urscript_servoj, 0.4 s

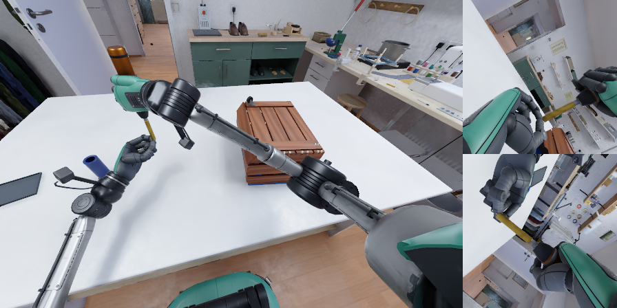R joints 63 13 -53 106 13 -53 -55, 608 106 1045, 99 1 -13, -2 99 -14, 0, tips 34 64 102, 20 39 66, 5 38 66, -9 34 62, -22 32 59. L joints 6 18 -6 108 107 -25 15, 545 103 918, 26 -94 23, -96 -26 3, 0, tips 17 -40 106, 19 -52 108, 7 -45 63, -10 -43 56, -22 -42 51. Torso joints 197. Base. Head -14 37. Camera 163 -21 1243, 65 -19 -74, -23 -97 4
servoj([1.0918, 0.2240, -0.9296, 1.8497, 0.2268, -0.9189, -0.9638]) # right
rq_move(255) # right
set_thumb([0.034, 0.064, 0.102]) # right
set_index([0.020, 0.039, 0.066]) # right
set_middle([0.005, 0.038, 0.066]) # right
set_ring([-0.009, 0.034, 0.062]) # right
set_little([-0.022, 0.032, 0.059]) # right
servoj([0.1052, 0.3146, -0.1042, 1.8789, 1.8729, -0.4446, 0.2537]) # left
rq_move(255) # left
set_thumb([0.017, -0.040, 0.106]) # left
set_index([0.019, -0.052, 0.108]) # left
set_middle([0.007, -0.045, 0.063]) # left
set_ring([-0.010, -0.043, 0.056]) # left
set_little([-0.022, -0.042, 0.051]) # left
set_torso([0.197])
set_base([0.000, 0.000, 0.0000])
set_head([-0.2395, 0.6519])

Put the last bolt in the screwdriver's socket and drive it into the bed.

servoj([1.0850, 0.2267, -0.9341, 1.8504, 0.2117, -0.9097, -0.9634]) # right
set_thumb([0.034, 0.065, 0.102]) # right
set_index([0.021, 0.047, 0.057]) # right
set_middle([0.005, 0.047, 0.060]) # right
set_ring([-0.010, 0.044, 0.055]) # right
set_little([-0.022, 0.040, 0.048]) # right
servoj([0.1024, 0.3190, -0.1062, 1.8878, 1.8682, -0.4380, 0.2609]) # left
set_thumb([0.022, -0.059, 0.093]) # left
set_index([0.023, -0.036, 0.097]) # left
set_middle([0.006, -0.045, 0.063]) # left
set_ring([-0.011, -0.043, 0.056]) # left
set_base([0.000, 0.000, -0.0001])
